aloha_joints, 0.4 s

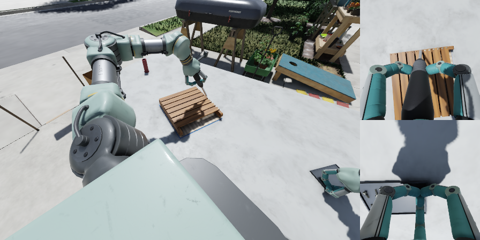R joints 73 27 -80 52 -134 99 54, 631 -268 766, 0 -1 -100, -51 86 0, 0, tips 0 -8 133, 8 5 132, -6 4 132. L joints 114 75 -116 98 -105 64 -74, 547 458 959, 50 -15 -86, 13 -96 24, 27, tips 0 21 132, 19 -13 133, -18 -11 132. Torso joints 322. Base. Head 50 50. Camera 75 61 1351, 41 49 -77, 77 -64 0
[1.984, 1.311, -2.031, 1.704, -1.827, 1.115, -1.300, 0.19, 0.000, 0.021, 0.132, 0.019, -0.013, 0.133, -0.018, -0.011, 0.132, 1.269, 0.469, -1.396, 0.904, -2.335, 1.721, 0.939, 0.00, 0.000, -0.008, 0.133, 0.008, 0.005, 0.132, -0.006, 0.004, 0.132, 0.322, 0.000, 0.000, 0.000, 0.874, 0.881]

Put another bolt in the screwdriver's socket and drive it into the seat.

[1.987, 1.312, -2.031, 1.706, -1.829, 1.118, -1.300, 0.09, 0.000, 0.006, 0.121, -0.002, 0.004, 0.116, -0.001, -0.001, 0.120, 1.278, 0.439, -1.395, 0.818, -2.323, 1.709, 0.889, 0.00, 0.000, -0.007, 0.132, 0.005, 0.003, 0.130, -0.005, 0.002, 0.131, 0.322, 0.000, 0.000, 0.000, 0.872, 0.881]
